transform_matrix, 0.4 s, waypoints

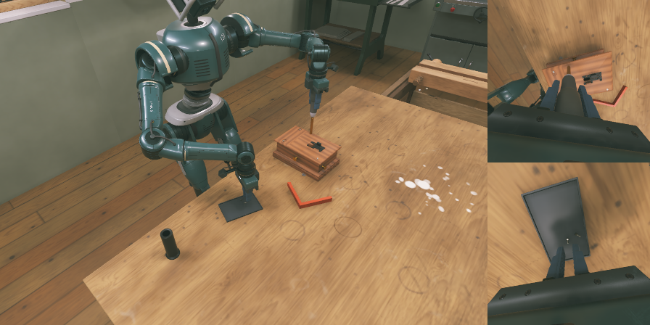R 472 -191 40, 0 0 -100, -92 39 0, 16. L 461 231 251, 0 0 -100, 87 -49 0, 35. Base. Camera 1065 -764 905, -55 53 -65, 72 70 -5
right matrix: -0.391 -0.920 0.002 0.472 -0.920 0.391 -0.003 -0.191 0.002 -0.003 -1.000 0.040; gripper: 0.016
left matrix: 0.488 0.873 -0.002 0.461 0.873 -0.488 0.001 0.231 0.000 -0.002 -1.000 0.251; gripper: 0.035
base: 0.000 0.000 0.000

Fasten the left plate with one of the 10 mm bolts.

right matrix: -0.411 -0.912 0.002 0.473 -0.912 0.411 -0.003 -0.191 0.002 -0.003 -1.000 0.032; gripper: 0.014
left matrix: 0.489 0.872 -0.005 0.461 0.872 -0.489 0.000 0.231 -0.002 -0.005 -1.000 0.245; gripper: 0.000
